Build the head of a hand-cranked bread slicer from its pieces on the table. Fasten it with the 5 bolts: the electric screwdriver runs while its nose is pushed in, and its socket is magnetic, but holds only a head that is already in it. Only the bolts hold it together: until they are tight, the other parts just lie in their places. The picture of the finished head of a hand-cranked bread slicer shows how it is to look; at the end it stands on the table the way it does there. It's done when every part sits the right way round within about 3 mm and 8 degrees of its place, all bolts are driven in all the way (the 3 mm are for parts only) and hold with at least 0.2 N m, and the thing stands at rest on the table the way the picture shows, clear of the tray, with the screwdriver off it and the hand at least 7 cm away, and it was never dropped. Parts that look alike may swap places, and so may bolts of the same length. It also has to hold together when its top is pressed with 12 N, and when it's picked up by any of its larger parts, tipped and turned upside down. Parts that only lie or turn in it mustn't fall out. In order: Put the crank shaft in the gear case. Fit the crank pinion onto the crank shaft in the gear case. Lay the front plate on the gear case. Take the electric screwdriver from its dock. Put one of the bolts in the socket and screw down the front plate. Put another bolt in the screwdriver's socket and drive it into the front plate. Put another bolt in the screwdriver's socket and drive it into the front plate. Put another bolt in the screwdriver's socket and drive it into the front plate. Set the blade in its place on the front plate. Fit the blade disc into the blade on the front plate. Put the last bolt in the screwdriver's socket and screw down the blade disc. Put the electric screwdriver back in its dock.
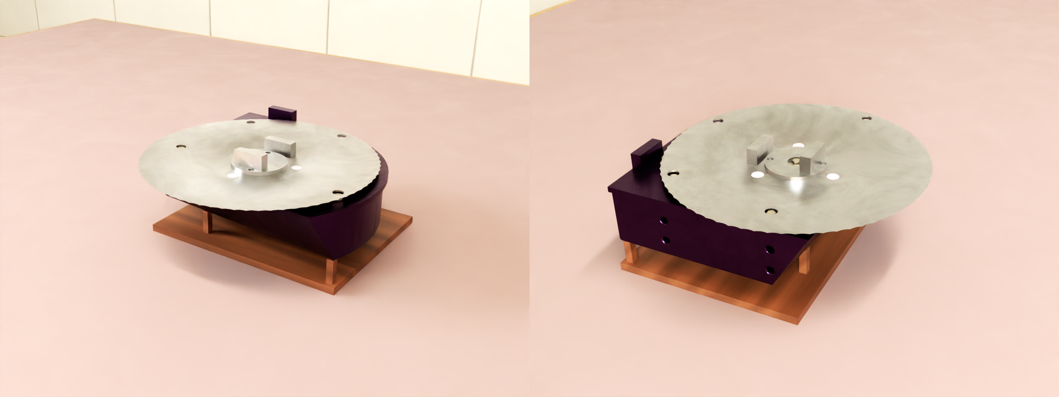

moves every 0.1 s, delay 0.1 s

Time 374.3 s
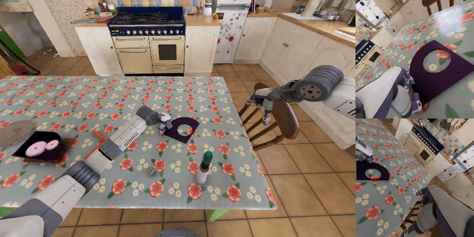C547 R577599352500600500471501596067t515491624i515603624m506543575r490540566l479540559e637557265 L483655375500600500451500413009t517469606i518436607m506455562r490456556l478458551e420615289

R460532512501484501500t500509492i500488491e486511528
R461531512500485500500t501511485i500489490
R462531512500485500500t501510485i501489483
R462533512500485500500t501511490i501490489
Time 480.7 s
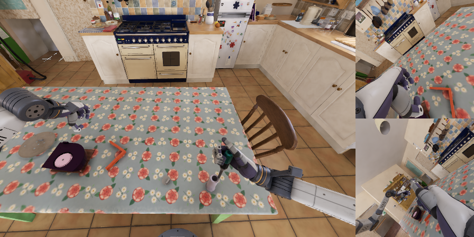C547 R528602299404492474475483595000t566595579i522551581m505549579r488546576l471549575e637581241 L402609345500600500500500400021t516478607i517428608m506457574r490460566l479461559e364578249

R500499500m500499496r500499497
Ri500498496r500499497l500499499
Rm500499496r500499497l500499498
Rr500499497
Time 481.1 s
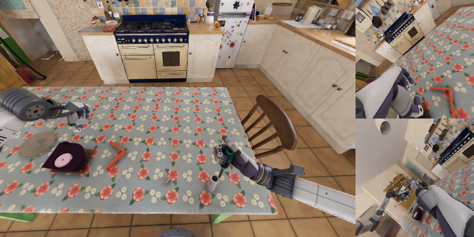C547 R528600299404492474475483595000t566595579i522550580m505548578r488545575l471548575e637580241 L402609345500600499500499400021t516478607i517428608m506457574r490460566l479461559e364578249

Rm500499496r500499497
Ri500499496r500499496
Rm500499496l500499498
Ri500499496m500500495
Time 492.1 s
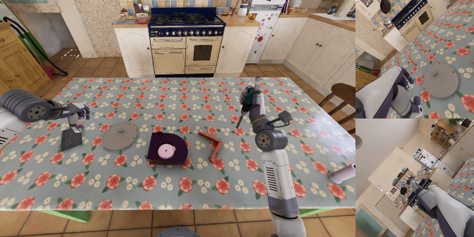C547 R559580365426485565567482572000t566595579i522544577m505542574r489538571l472542570e581635246 L402611345500600500500500400021t516478607i517428608m506457574r490460566l479461559e364579249

B499568499
B499567500
B500564500
B500560499
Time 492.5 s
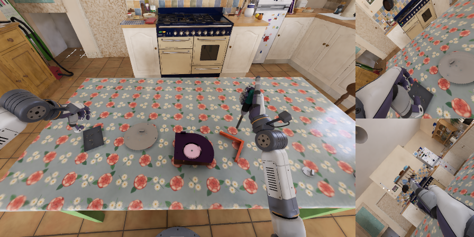C547 R559580365426485565567482572000t566595579i522544577m505542574r489538571l472542570e581635245 L402611345500600500500500400021t516478607i517428608m506457574r490460566l479461559e364579249

B499556499
B499553499
B500549499
B500545499
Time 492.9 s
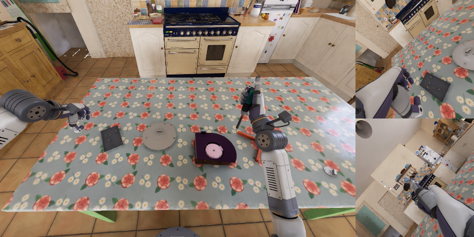C547 R559580365426485565567482572000t566595579i522544577m505542574r489538571l472542570e581635245 L402611345500600499500499400021t516478607i517428608m506457574r490460566l479461559e364579249

Rl500500498 B499541500
B499536500
B500531500
B500526500
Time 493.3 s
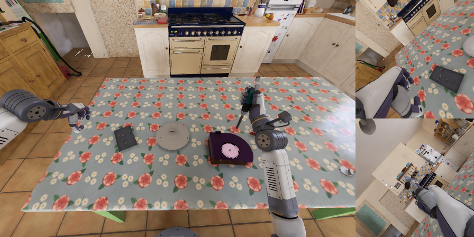C547 R559580365426485565567482572000t566595579i522544577m505542574r489538571l472542570e581635245 L402611345500600499500499400021t516478607i517428608m506457574r490460566l479461559e364579249

B499520500
Rm500501494 B500515499
B500509499
B500504500
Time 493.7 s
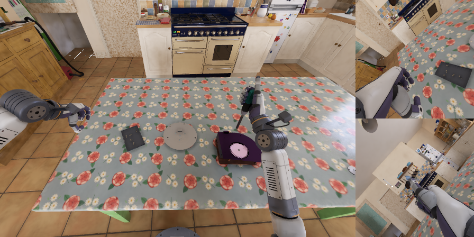C547 R559580365426485565567482572000t566595579i522544577m505542574r489538571l472542570e581635246 L402611345500600500500500400021t516478607i517428608m506457574r490460566l479461559e364579249

hold
hold
hold
hold
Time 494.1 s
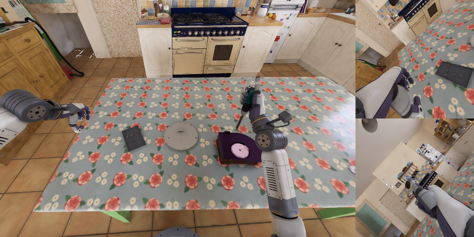C547 R559580365426485565567482572000t566595579i522544577m505542574r489538571l472542570e581635245 L402611345500600499500499400021t516478607i517428608m506457574r490460566l479461559e364579249

hold
hold
hold
hold
hold
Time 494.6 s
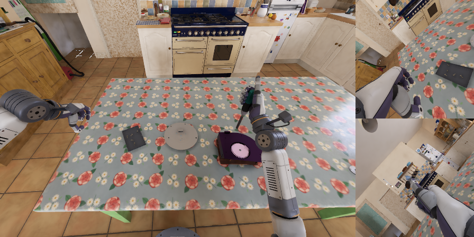C547 R559580365426485565567482572000t566595579i522544577m505542574r489538571l472542570e581635245 L402611345500600500500500400021t516478607i517428608m506457574r490460566l479461559e364579249

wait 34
L505507501500495499500
L513516503500488498500t500498500i500502500
L522524508500482497500t500497499i500502499
L528529513501479497500t501493498i501506498m500500498r500500498l500500498
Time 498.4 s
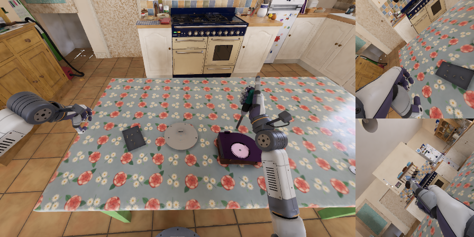C547 R559580365426485565567482572000t566595579i522544577m505542574r489538571l472542570e581635246 L405614346502600499508499400021t516478607i517428608m506457574r490460566l479461559e366583251

L532532517502477496500t501488496i502511496m500500497r500500497
L532532518502476496500t502483494i503516493m500500497r500500497l501500497
L533532518502476496500t502485494i503514494m500500497r500500497l501499497
L533533517502476497500t502486495i502512495m500500497r500500497
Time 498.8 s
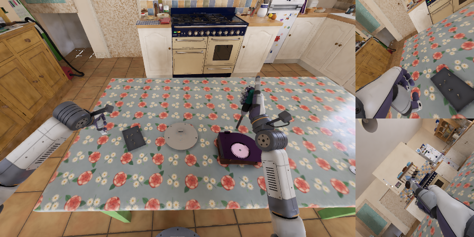C547 R559580365426485565567482572000t566595579i522544577m505542574r489538571l472542570e581635245 L417627352507600503540500408003t518466603i519439603m506457571r490460563l479461557e378601261

L533533517503475497500t501493498i501506500m500500497r500500497l500500498
L533533516503476497500t501493498i501506500m500500497r500500497l500500498
L530533515503478497500t499509504i498493506m500500499r500500499l500500499
L523532513502482498500t499509504i498493505m500500506r500500505l500501505
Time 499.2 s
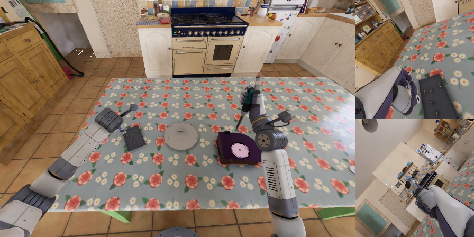C547 R559580365426485565567482572000t566595579i522544577m505542574r489538571l472542570e581635245 L431641360511599510569500428000t519458602i520446603m506457568r490460560l479460554e397615271

L513528508502488499500l500501505
L505522503i499497501m500500506
L500514499r500500502e500501498
L499505499500500500500r500500502l500500501
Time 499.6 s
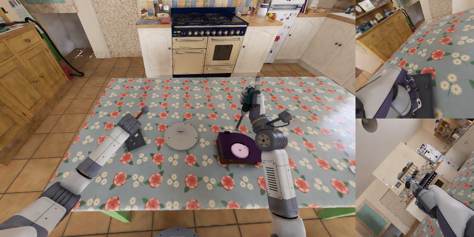C547 R559580365426485565567482572000t566595579i522544577m505542574r489538571l472542570e581635245 L438652364510598514582500442003t518467606i518439608m507457574r490460564l479461558e408621273

hold
hold
hold
hold
hold
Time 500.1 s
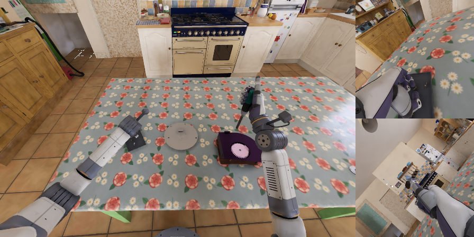C547 R559580365426485565567482572000t566595579i522544577m505542574r489538571l472542570e581635245 L438654364510598514582500442004t518467606i518439608m507457574r490460566l479461559e407620273

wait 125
L497502501
L492505502
L489508502
L490509501500499500500
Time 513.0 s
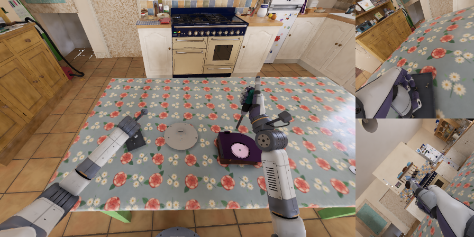C547 R559580365426485565567482572000t566595579i522544577m505542574r489538571l472542570e581635245 L436655364510598514582500442004t518467606i518439608m507457574r490460566l479461559e407620273

L494508501
L497507501
L499506500
hold
